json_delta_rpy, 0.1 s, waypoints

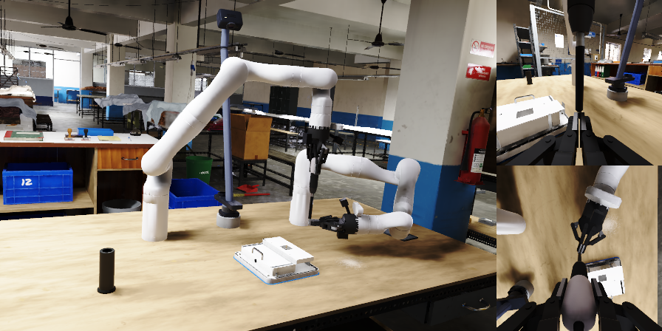R 327 168 313, 1 0 -100, 98 -18 1, 34. L 341 187 107, -50 -86 -5, -87 50 0, 2. Camera 1456 -725 551, -86 47 -18, 47 88 8

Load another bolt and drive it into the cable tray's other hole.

{"right": {"position": {"x": -0.5, "y": 0.5, "z": -12.9}, "grip": 0.00}, "left": {"position": {"x": 0.2, "y": 0.9, "z": 0.5}, "rotation": {"roll": 0.2, "pitch": 0.2, "yaw": 0.2}, "grip": 0.00}}
